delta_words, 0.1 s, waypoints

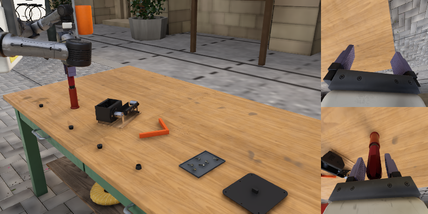R -474 406 1437, 0 100 -1, -55 0 84, 50. L -593 305 1873, 0 100 0, -23 0 97, 94. Base. Camera 1363, -1 39 92, 100 2 0

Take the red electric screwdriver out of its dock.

R down 7 tipaway 0 L right 0 B500500500
